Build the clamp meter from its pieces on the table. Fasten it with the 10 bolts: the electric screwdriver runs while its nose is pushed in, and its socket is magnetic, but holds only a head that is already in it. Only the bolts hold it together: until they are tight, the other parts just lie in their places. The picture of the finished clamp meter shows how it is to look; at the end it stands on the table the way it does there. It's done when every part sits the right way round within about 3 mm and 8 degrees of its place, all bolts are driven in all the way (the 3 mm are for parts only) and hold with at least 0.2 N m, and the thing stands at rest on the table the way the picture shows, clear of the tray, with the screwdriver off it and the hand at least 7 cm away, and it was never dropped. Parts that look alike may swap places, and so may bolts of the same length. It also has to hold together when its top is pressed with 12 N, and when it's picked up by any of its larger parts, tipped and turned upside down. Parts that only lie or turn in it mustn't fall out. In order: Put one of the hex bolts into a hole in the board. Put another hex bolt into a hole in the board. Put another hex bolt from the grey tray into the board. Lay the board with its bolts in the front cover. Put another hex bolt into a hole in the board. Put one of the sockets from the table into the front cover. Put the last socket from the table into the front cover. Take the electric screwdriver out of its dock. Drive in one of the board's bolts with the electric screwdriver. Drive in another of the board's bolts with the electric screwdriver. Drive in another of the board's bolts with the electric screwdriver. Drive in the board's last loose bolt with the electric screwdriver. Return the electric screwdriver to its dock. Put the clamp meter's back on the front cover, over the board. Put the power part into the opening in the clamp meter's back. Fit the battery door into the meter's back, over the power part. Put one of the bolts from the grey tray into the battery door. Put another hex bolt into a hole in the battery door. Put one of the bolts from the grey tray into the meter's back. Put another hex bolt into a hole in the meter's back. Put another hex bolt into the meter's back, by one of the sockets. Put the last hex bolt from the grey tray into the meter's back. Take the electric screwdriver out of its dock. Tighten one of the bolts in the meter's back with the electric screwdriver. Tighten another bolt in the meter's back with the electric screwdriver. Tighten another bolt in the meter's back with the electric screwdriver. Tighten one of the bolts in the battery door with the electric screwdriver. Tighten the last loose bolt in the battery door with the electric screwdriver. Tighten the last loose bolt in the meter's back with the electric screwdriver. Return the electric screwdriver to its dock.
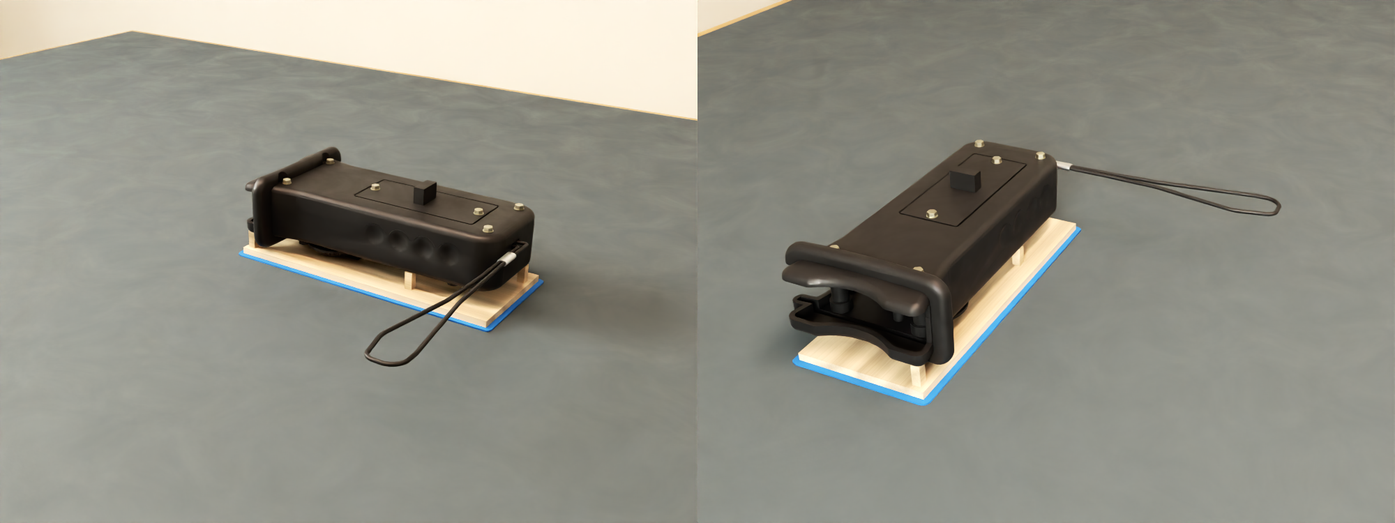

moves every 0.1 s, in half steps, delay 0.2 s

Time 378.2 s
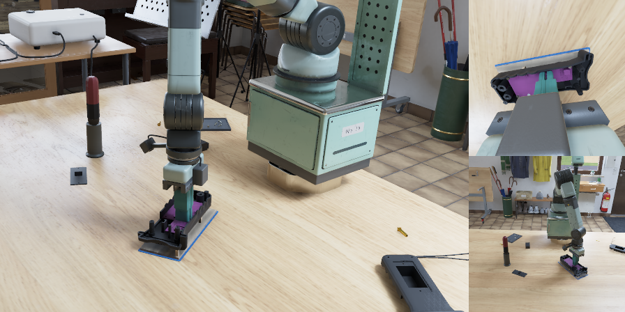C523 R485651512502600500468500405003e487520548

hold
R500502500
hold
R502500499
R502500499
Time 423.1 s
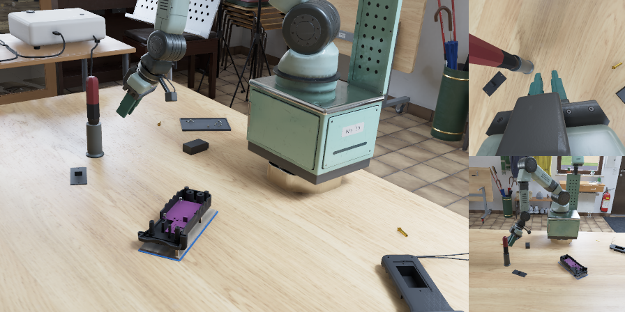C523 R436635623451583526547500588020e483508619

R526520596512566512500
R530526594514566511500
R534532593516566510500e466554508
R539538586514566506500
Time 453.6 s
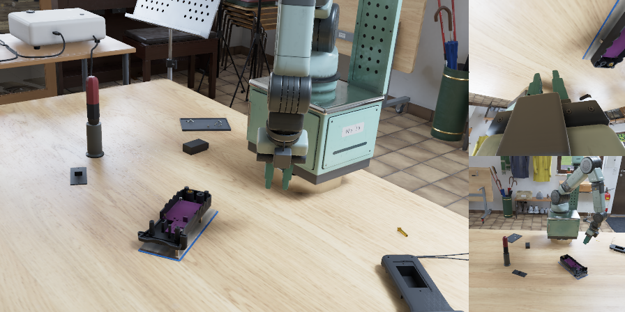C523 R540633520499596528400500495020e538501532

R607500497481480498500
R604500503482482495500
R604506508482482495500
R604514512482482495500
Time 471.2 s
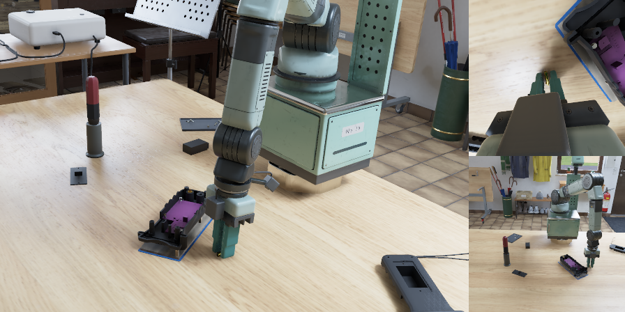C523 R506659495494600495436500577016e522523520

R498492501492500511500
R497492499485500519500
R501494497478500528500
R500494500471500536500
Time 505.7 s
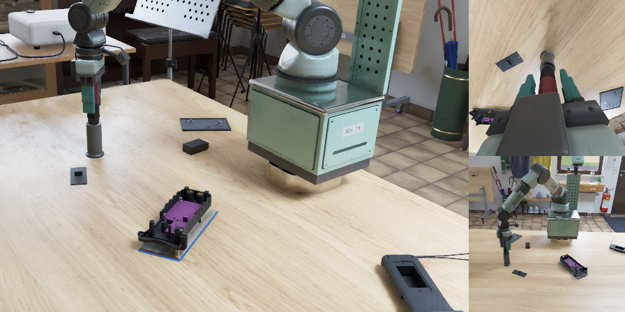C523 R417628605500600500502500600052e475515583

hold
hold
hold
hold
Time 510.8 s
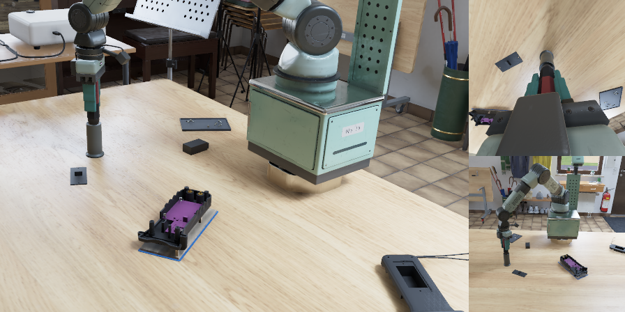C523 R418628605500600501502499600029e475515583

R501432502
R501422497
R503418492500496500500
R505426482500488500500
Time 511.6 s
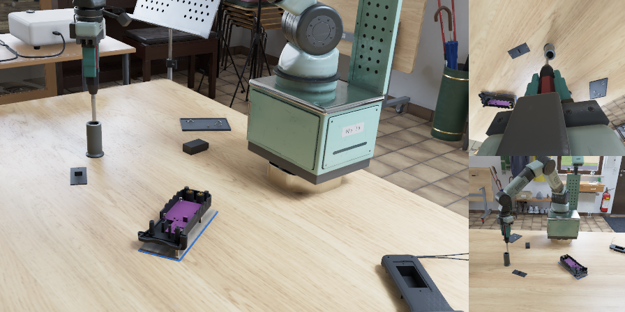C523 R420601599501600500486500599029e488500581

R541466409500438500500
R543474406500434500500
R544486408500432500500
R547492404500432500500
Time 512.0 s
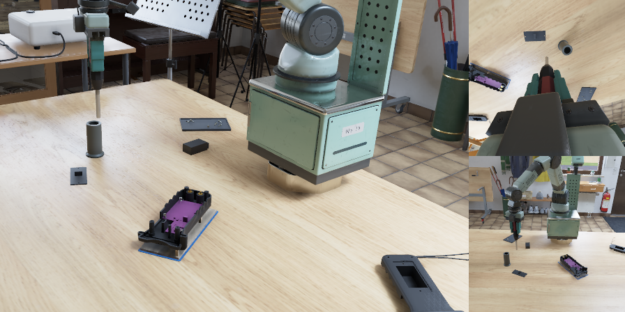C523 R427595582500600501449499586029e498493577

R550494400499432498500
R552496401499432498500
R554496405500432500500
R558494410500432500500
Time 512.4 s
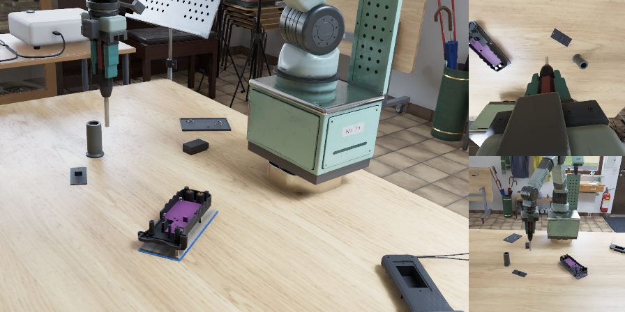C523 R438593561500600501413500550029e505489574

R566494411499432498500e532490480
R569496409499432498500
R569498413500432500500
R564498416498432501500
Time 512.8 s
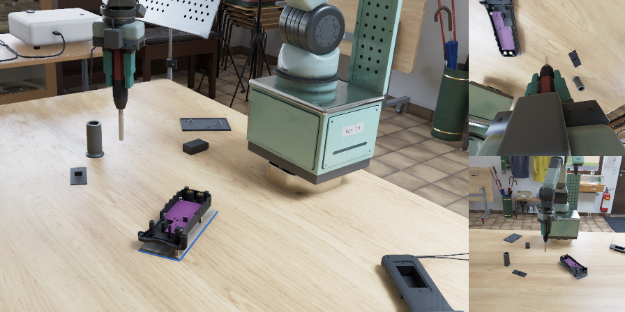C523 R451593541500600501400500500029e511487569

R563504419498432501500
R566514421500434500500
R568524425500436500500
R568538425500434500500
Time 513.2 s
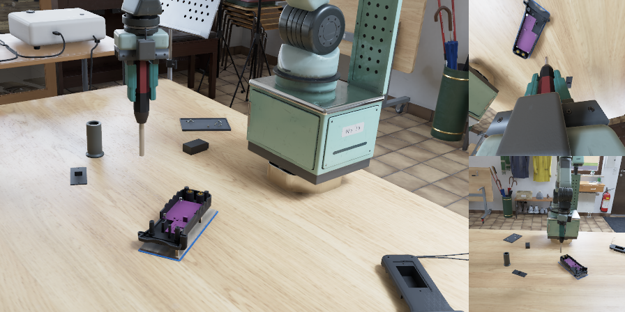C523 R465594522499600500413499450029e515487565

R563548432500438500500
R557552444500446500500
R551552453499454498500
R540546467499466498500
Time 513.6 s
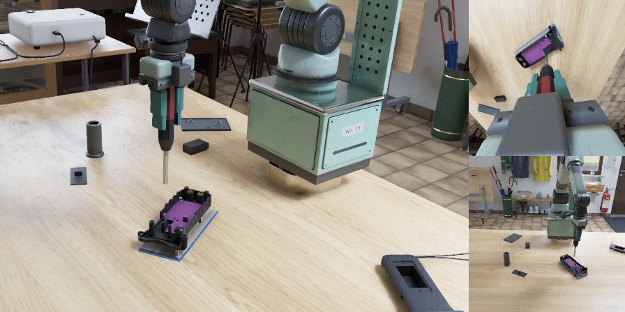C523 R479603507499600500445500416029e514491557

R527538478500476500500
R516526488500486500500
R506512495498494501500
R501504497
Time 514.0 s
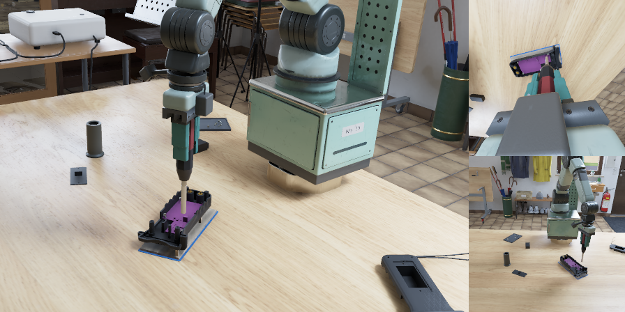C523 R487613501500600500467500406029e512496551

R500500500500500500500
hold
hold
hold
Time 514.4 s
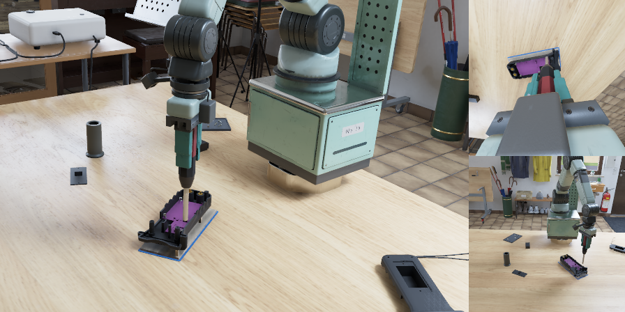C523 R487614500500600500468500405029e511496551

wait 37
R497506499
R491522500
R489534501
R492524502
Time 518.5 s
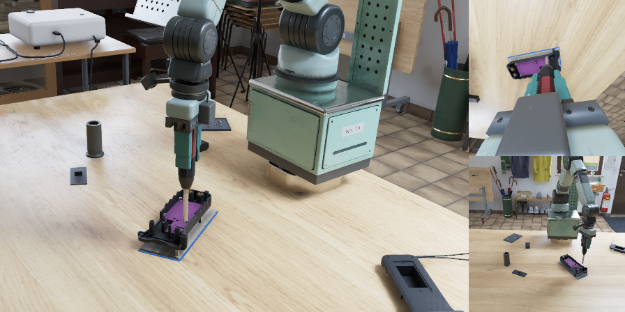C523 R486617500500600500468500405029e510497550

hold
R500504500501500502500
R502500499
hold
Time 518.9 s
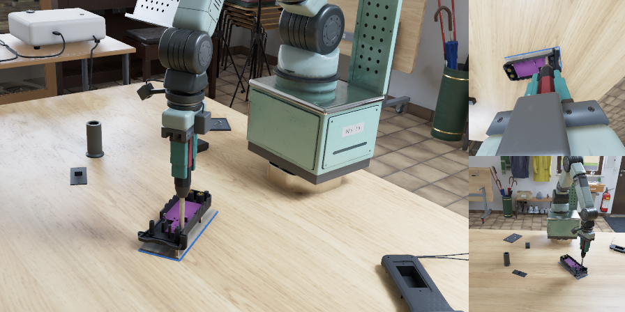C523 R486620500499600500468500405029e509499548

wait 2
R500500500
R500502500
R500504500
R500504500
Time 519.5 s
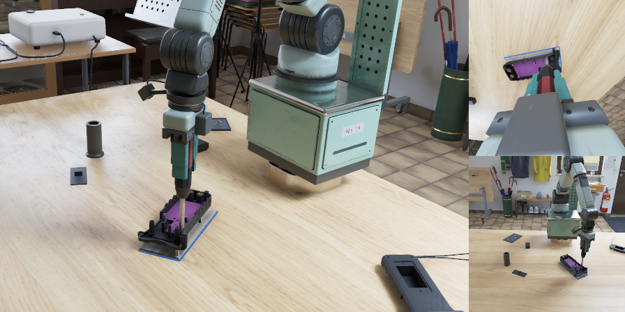C523 R486620500499600500468500405029e509499548

hold
R500506500
hold
R500506500
hold
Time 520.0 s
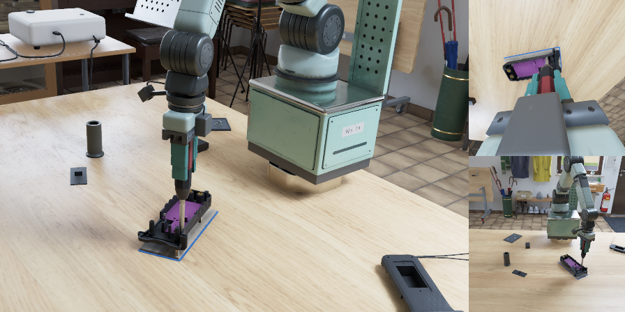C523 R486621500499600500468500405029e509500548

R501506502
hold
R498506501
R498506501
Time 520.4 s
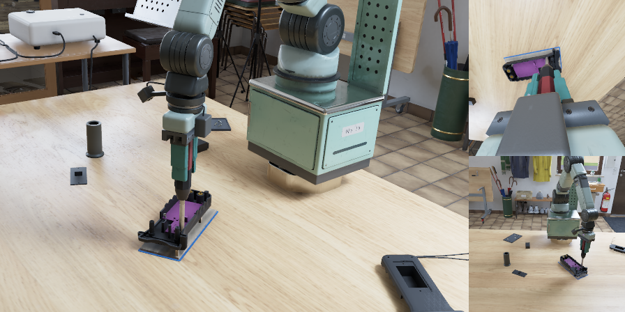C523 R486621500499600500468500405029e509500547

hold
R501506502
hold
R501506502
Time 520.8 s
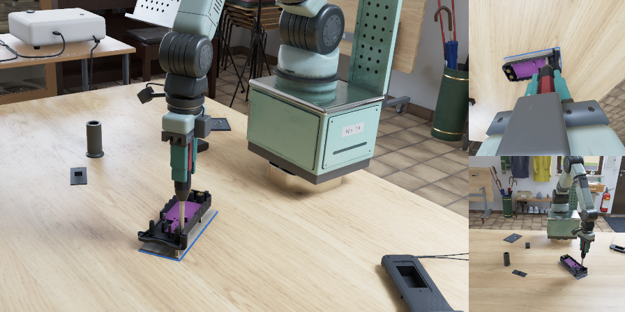C523 R486621500499600500468500405029e508500547

hold
R500508500
hold
hold
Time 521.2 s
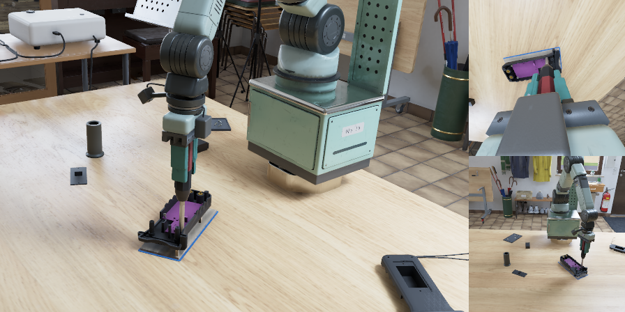C523 R486621500499600500468500405029e508500547

hold
hold
R501508502
hold
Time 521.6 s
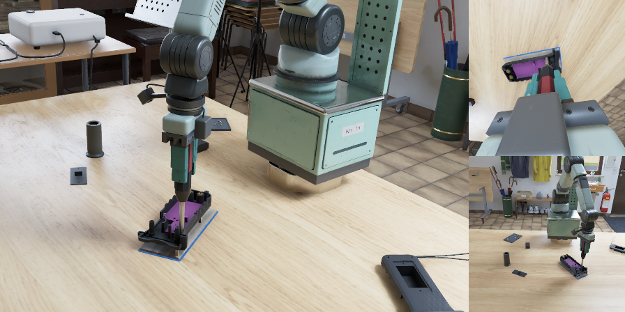C523 R486622500499600500468500405029e508500547

hold
hold
hold
hold
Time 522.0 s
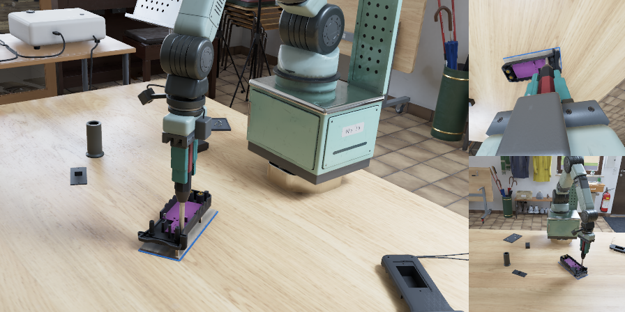C523 R486622500499600500468500405029e508500547

Re463510520
hold
hold
hold
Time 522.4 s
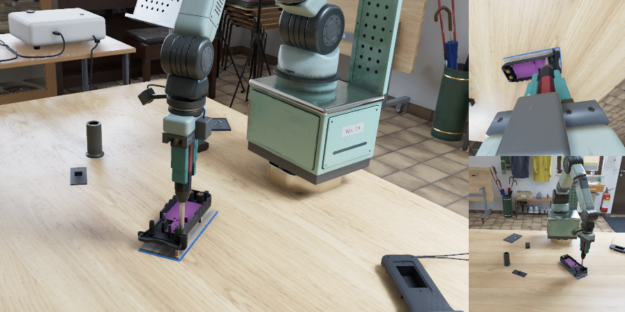C523 R486622500499600500468500405029e504501550

hold
R500508500
hold
hold
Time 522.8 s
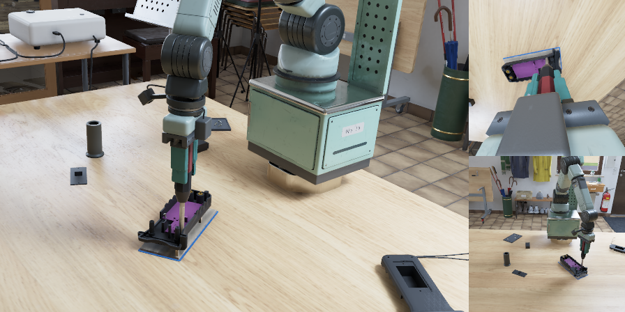C523 R486622500499600500468500405029e504501550

hold
R499506503
hold
hold
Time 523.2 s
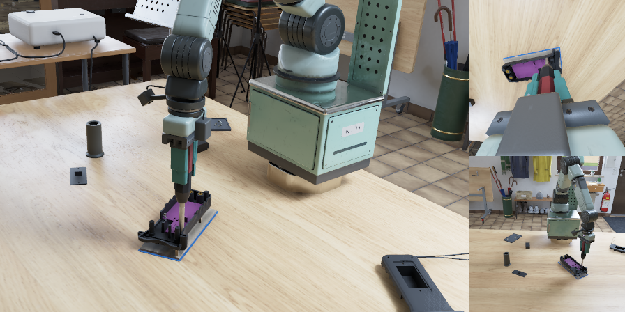C523 R486622500499600500468500405029e504502550

R501508502
hold
hold
hold
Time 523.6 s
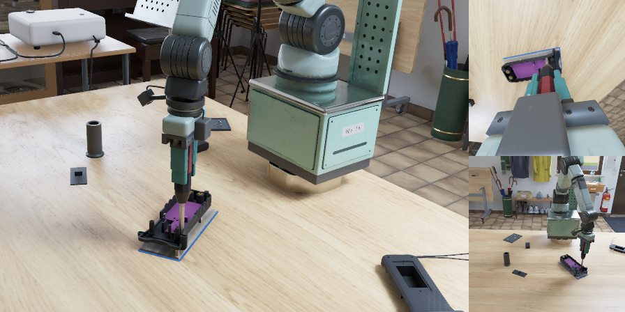C523 R486623500499600500468500405029e504502550

hold
hold
hold
R500508500
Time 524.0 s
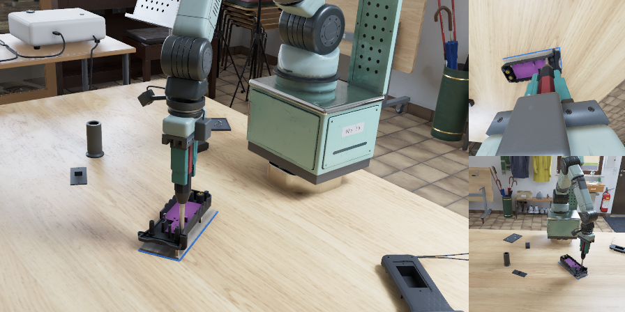C523 R486623500499600500468499405029e504502550

hold
hold
hold
hold
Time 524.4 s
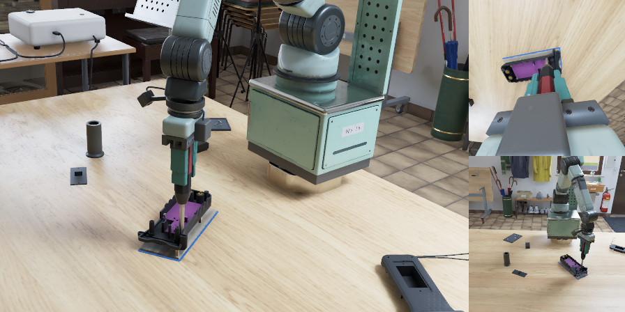C523 R486623500499600500468500405029e504502549

hold
hold
hold
hold
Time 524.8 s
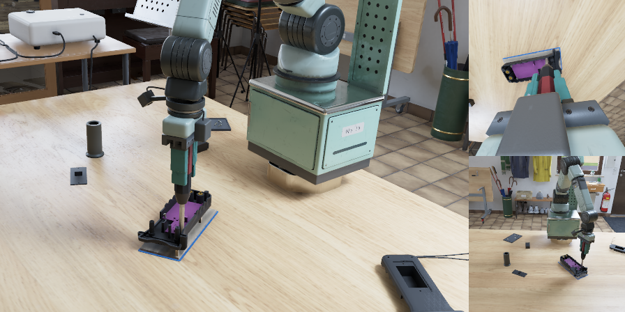C523 R486623500499600500468500405029e504502549

hold
hold
hold
hold
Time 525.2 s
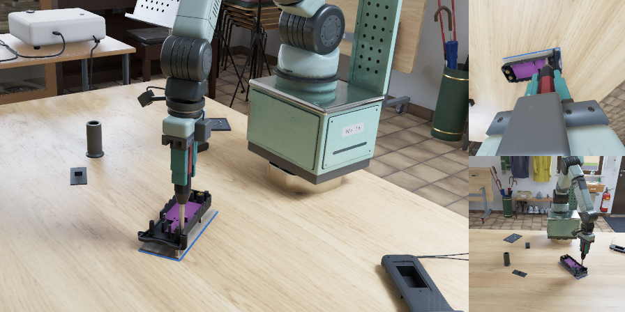C523 R486623500499600500468500405029e504502549

hold
Re477510511
hold
R499504503
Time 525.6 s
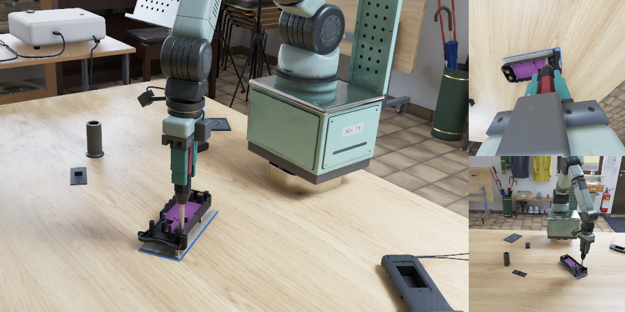C523 R486623500499600500468500405029e502502550

R501496502e507496497
R500486500e518490496
R500486500
hold
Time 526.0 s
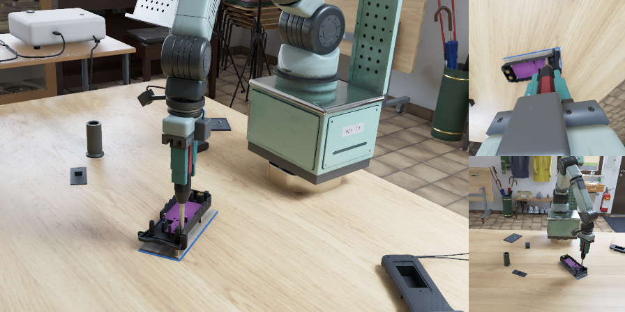C523 R486622500499600500468500405029e502502551

R499494498
hold
hold
hold
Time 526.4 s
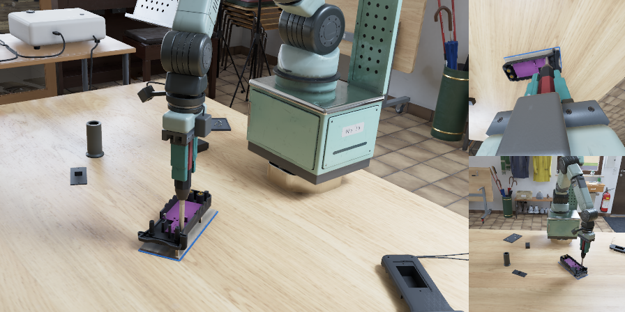C523 R486620500499600500468500405029e503501551

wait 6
R500496500
R500490500
R501482502
R498476505
R493474512
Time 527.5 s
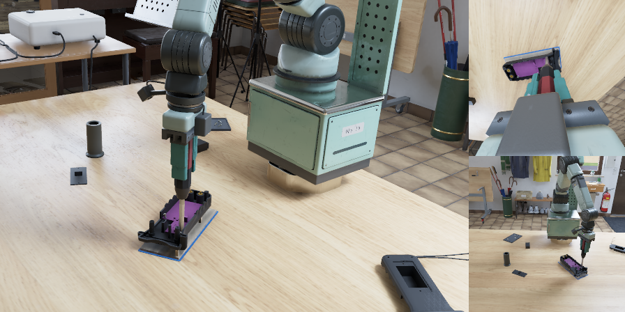C523 R486619500499600500468500405029e504500552

R483478528
R474484543
R472492553
R475496550
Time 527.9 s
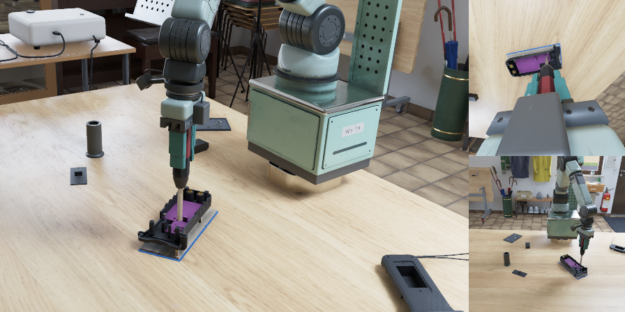C523 R483615505499600500468500405029e504496558

R481498538
R485496525
hold
hold
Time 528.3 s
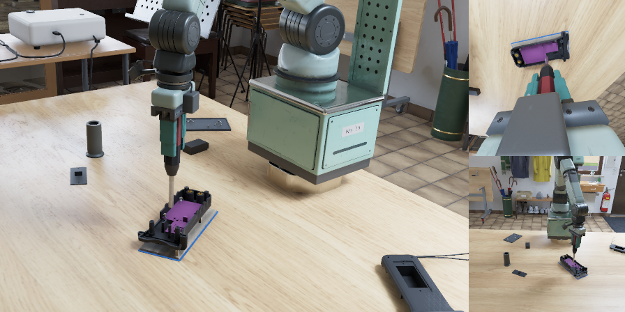C523 R478614514499600500468500405029e502495563

hold
hold
hold
hold
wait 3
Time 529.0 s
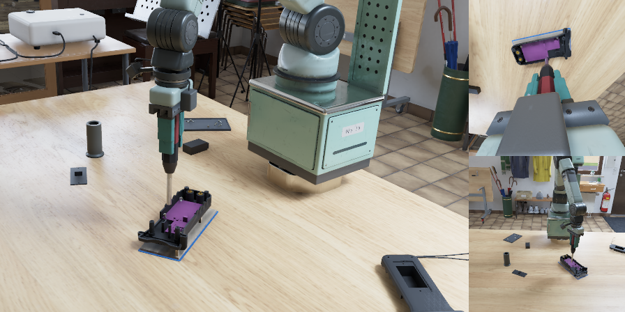C523 R478614515499600500468500405029e502495563

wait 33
R496504502
R493520503
R488532503
R490528503
hold
hold
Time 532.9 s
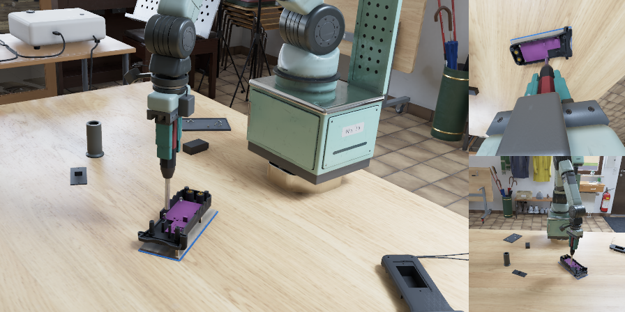C523 R476619515499600500468500405029e499498561

hold
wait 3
R500500500
R500502500
R502502499
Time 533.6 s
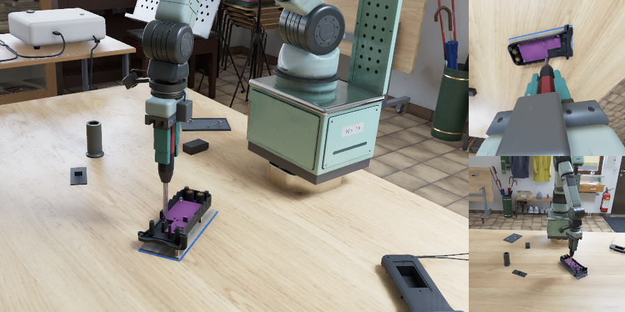C523 R476620515499600500468500405029e499498561

R504502498
hold
hold
hold
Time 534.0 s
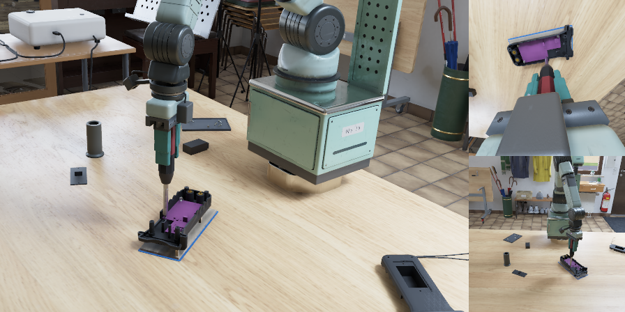C523 R476620515498600500468500405029e500498561

hold
hold
hold
R500500500
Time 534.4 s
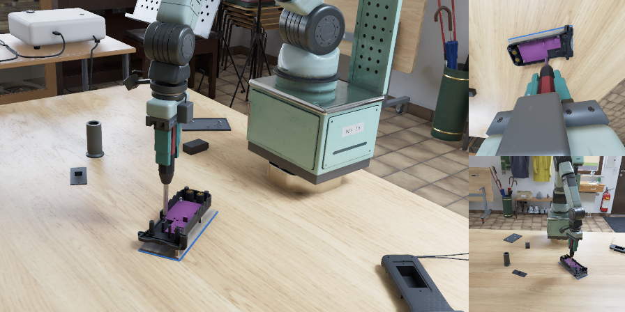C523 R476620515498600500468500405029e499498561

hold
hold
hold
hold
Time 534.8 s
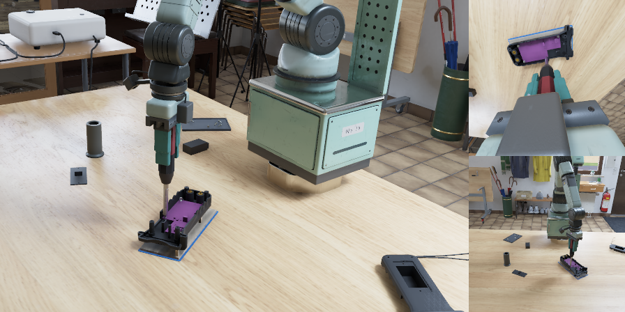C523 R476620515499600500468500405029e499498561

hold
hold
hold
R500502500
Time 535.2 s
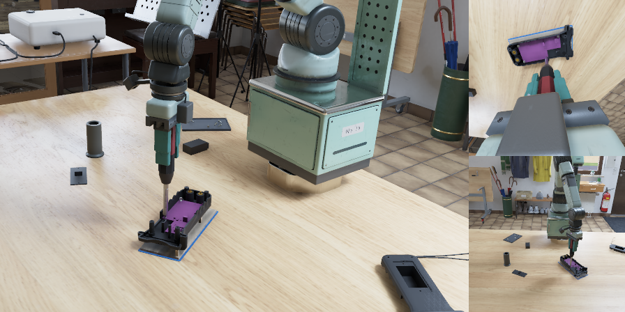C523 R476620515499600500468500405029e499498561

R500506500
hold
hold
R502504499
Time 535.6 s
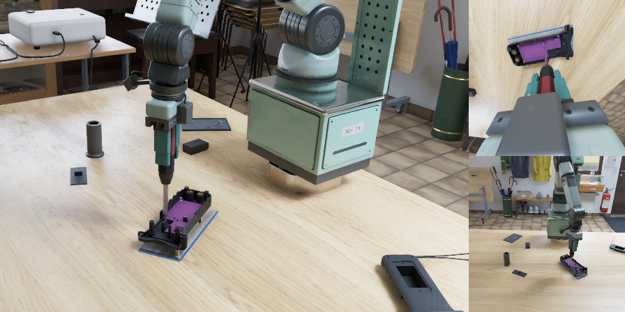C523 R476621515499600500468500405029e499498560

R502506499
hold
hold
R500506500
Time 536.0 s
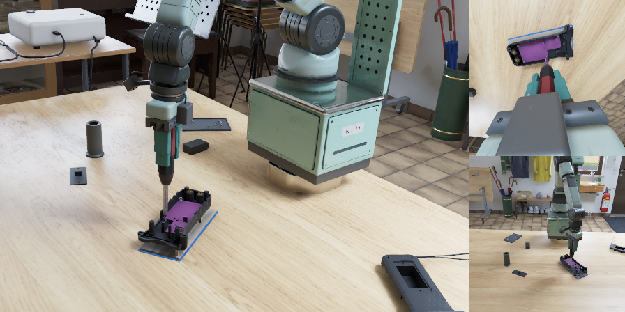C523 R476621515498600501468500405029e499498560

hold
hold
R503506501
hold
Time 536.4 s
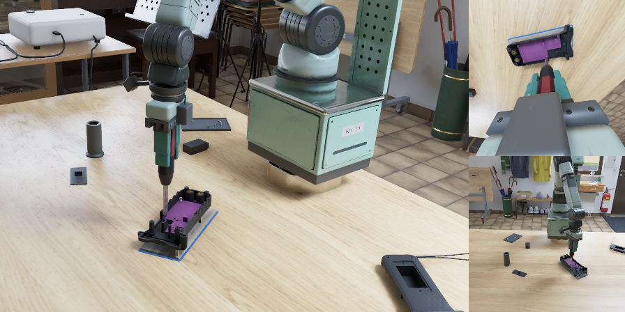C523 R476621515499600500468500405029e499499560

hold
R500506500
hold
hold
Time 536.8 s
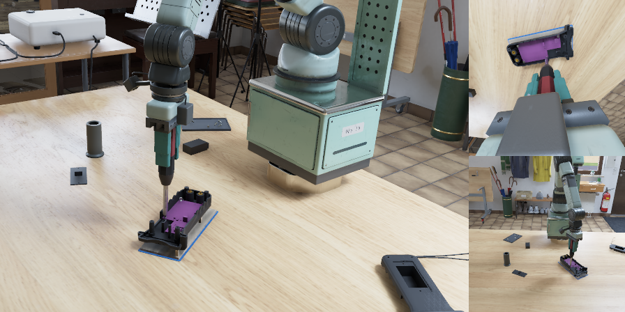C523 R476621515499600500468500405029e499498560

hold
hold
hold
hold
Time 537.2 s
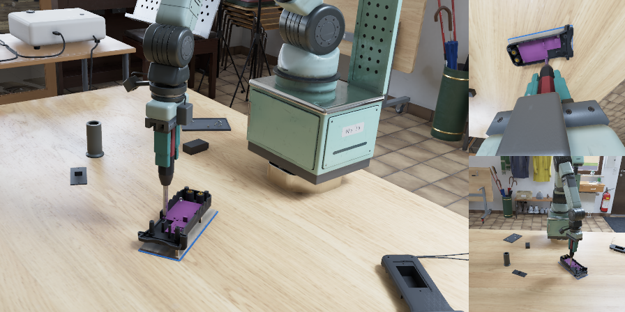C523 R476621515499600500468500405029e499499560

hold
hold
hold
hold
